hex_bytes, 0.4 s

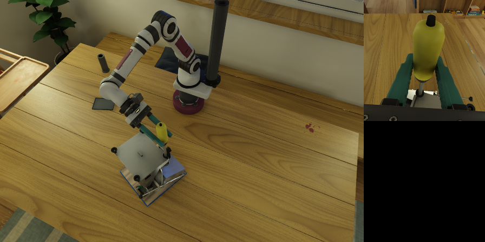R -61 710 405, 73 47 -50, -57 1 -82, 33. Camera 1054, 0 83 56, 100 1 0

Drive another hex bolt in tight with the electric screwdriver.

8847F97BD800800800FFF
